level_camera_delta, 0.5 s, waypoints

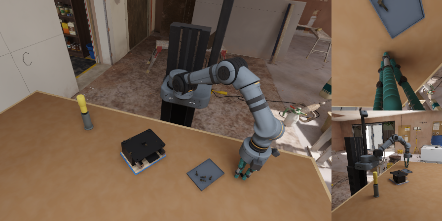R 388 686 426, 3 100 1, -71 1 71, 22. Base. Camera 704, 5 63 78, 100 -8 0

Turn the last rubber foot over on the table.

R494505499498500505498 B500500500
